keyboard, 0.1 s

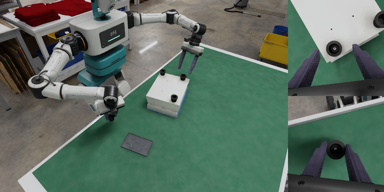R -188 769 652, -17 94 30, 88 0 48, 40. L 268 668 964, -23 94 -25, -70 2 71, 74. Base. Camera 840, 0 68 73, 100 0 0

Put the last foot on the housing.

R> d19 r6 w9 e1 x10 L> d7 r3 w17 k1 q4 z6
